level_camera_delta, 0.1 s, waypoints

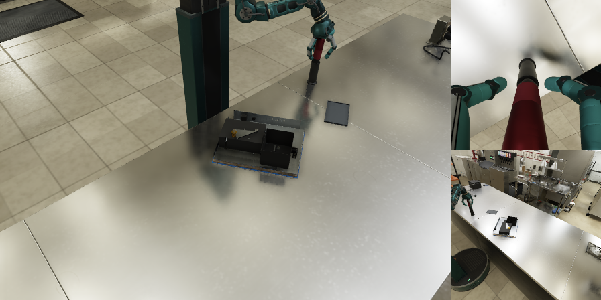R 410 784 1430, 1 100 1, -91 1 42, 60, tips 0 -39 152, 33 19 152, -33 19 152. Base. Camera 932, 0 69 72, 100 0 0

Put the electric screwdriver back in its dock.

R500457500499500500501t500501500i500500500m500500500 B500500500
